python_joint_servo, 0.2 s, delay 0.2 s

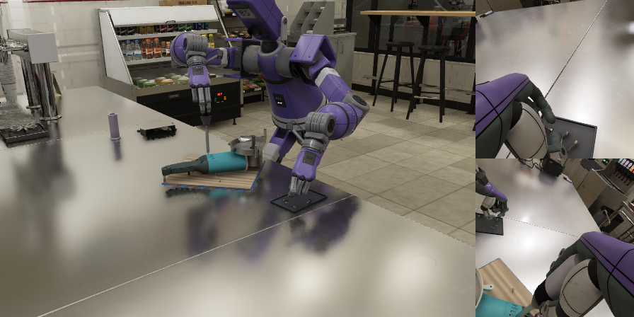R joints 131 11 -80 71 83 -65 19, 619 103 235, 0 5 -100, 72 70 4, 29, tips 15 23 124, 24 67 125, 6 67 125, -10 43 55. L joints 78 54 -30 68 57 -60 34, 646 451 33, 11 -30 -95, -88 -48 5, 4, tips 18 -33 106, 18 -61 108, 6 -43 74, -10 -40 66. Torso joints 310. Base. Camera 1630 1075 572, -72 -60 -34, -63 77 -2
right.servo_j([2.288, 0.186, -1.397, 1.240, 1.449, -1.139, 0.328])
right.gripper.move(0.029)
right.move_thumb(0.015, 0.023, 0.124)
right.move_index(0.024, 0.067, 0.125)
right.move_middle(0.006, 0.067, 0.125)
right.move_ring(-0.010, 0.043, 0.055)
left.servo_j([1.369, 0.940, -0.523, 1.181, 0.993, -1.049, 0.586])
left.gripper.move(0.004)
left.move_thumb(0.018, -0.033, 0.106)
left.move_index(0.018, -0.061, 0.108)
left.move_middle(0.006, -0.043, 0.074)
left.move_ring(-0.010, -0.040, 0.066)
torso.move(0.310)
base.move(0.000, 0.000, 0.000)

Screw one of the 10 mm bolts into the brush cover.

right.servo_j([2.307, 0.197, -1.419, 1.254, 1.470, -1.128, 0.337])
right.gripper.move(0.015)
right.move_thumb(0.018, 0.053, 0.114)
right.move_index(0.021, 0.051, 0.120)
right.move_middle(0.006, 0.055, 0.120)
left.servo_j([1.370, 0.941, -0.522, 1.184, 0.994, -1.051, 0.586])
left.gripper.move(0.005)
